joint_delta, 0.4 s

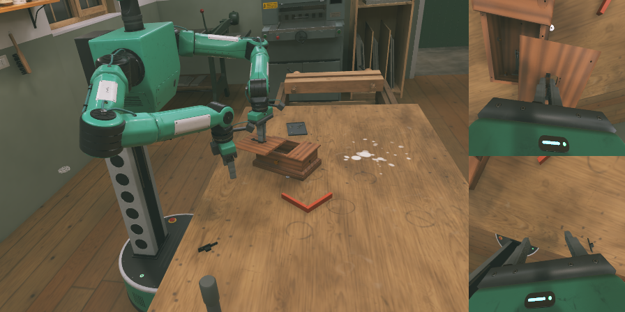R joints 79 69 -97 126 -102 72 30, 442 -294 183, 3 11 -99, 47 -88 -9, 73. L joints 78 20 -98 101 -103 79 56, 510 -1 155, 0 -4 -100, -46 -89 3, 7. Torso joints 707. Base. Camera 738 -1306 801, -23 85 -48, 97 21 -10

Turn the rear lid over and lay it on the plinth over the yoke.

R508479487507476566532500 L501492487494496507508493 T502 B500500500
